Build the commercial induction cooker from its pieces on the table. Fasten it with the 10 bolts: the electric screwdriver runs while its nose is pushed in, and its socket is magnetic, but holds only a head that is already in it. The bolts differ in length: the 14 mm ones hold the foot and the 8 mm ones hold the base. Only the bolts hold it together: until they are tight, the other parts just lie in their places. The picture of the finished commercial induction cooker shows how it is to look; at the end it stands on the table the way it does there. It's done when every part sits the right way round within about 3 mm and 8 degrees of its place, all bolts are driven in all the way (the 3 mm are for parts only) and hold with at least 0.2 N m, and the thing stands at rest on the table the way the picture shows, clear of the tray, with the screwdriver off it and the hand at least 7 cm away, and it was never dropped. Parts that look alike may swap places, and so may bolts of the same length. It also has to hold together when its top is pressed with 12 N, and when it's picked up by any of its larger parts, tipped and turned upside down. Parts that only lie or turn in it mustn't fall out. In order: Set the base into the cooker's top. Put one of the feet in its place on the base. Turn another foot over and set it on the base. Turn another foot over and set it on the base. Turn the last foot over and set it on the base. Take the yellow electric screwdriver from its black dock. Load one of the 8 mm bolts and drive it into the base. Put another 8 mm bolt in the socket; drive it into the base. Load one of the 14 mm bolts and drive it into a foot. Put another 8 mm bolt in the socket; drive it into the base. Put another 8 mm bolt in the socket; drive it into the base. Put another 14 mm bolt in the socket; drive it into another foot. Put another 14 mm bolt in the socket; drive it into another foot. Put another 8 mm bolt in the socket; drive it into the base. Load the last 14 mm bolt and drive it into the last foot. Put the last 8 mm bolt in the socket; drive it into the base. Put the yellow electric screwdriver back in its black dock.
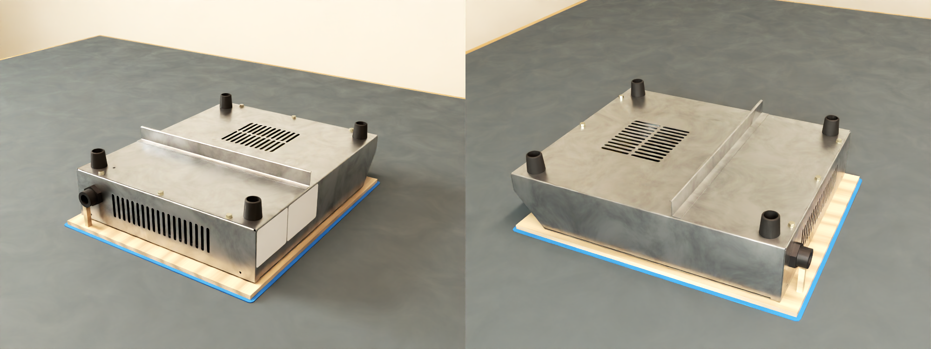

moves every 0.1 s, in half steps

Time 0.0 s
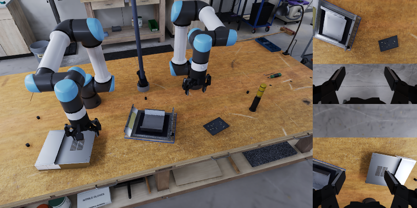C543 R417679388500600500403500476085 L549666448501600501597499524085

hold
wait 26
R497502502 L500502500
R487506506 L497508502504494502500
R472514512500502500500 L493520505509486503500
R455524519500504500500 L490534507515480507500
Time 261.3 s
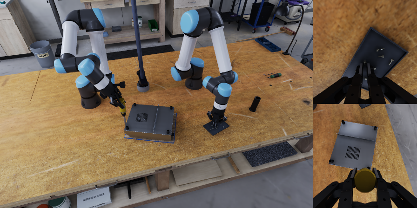C543 R449685450549587500504498400036 L593745462498600496588500453008

R500498497
hold
hold
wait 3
R499500498
R497502500
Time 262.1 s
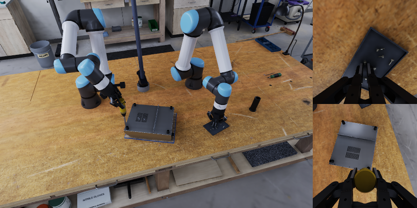C543 R450685449549587501504499400036 L593745462498600496588500453008

hold
hold
hold
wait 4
R501502502
R504504502
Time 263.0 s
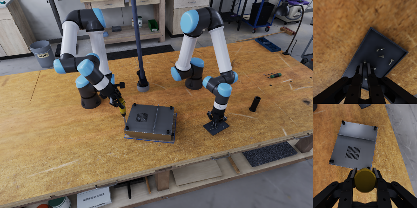C543 R449685449549587501504499400036 L593745462498600496588500453008

hold
R501504502
hold
R501504502
R501506502
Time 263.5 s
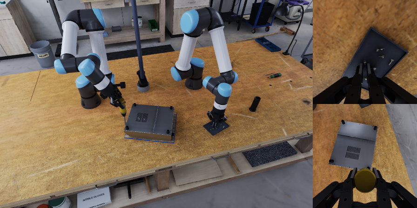C543 R450686450548588501504498400036 L593745462498600496588500453008

hold
R500504500
hold
hold
R501506502
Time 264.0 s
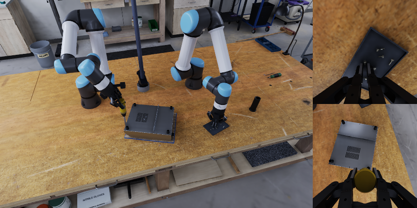C543 R450686449548588501504499400036 L593745462498600496588500453008

hold
hold
hold
hold
hold
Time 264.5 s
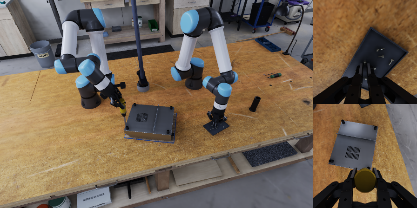C543 R450686450548588501504498400036 L593745462498600496588500453008

hold
hold
hold
hold
hold
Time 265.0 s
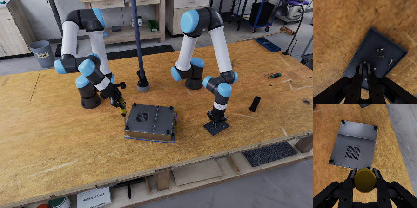C543 R450686450548588501504498400036 L593745462498600496588500453008

hold
R500504500
R500506500
hold
R501504502
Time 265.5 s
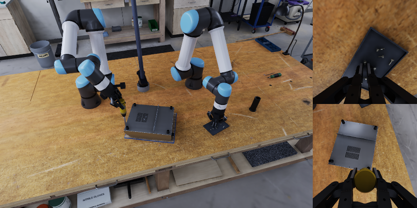C543 R450686449548587501504499400036 L593745462498600496588500453008

hold
hold
hold
hold
R500506500
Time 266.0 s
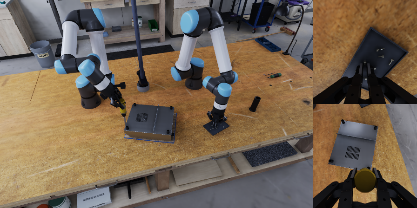C543 R450686450548588501504498400036 L593745462498600496588500453008

hold
hold
hold
hold
hold
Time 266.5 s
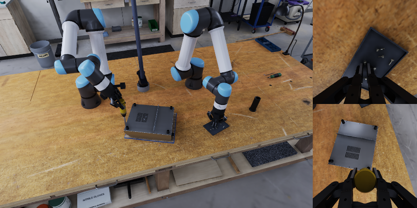C543 R450686449548587501505498400036 L593745462498600496588500453008

hold
hold
R501502502
R502498499
hold
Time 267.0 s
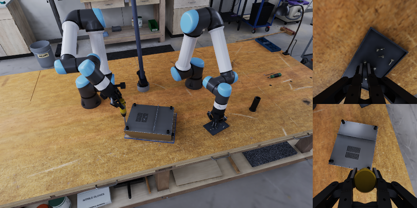C543 R450686449548588501504499400036 L593745462498600496588500453008

hold
hold
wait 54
R500500500
R500498500
R501494502
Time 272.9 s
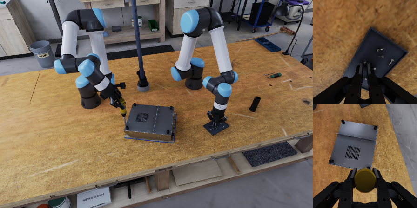C543 R450686449548587501504499400036 L593745462498600496588500453008

R501490502
R500486500
R500484500
R500486500
R500486500
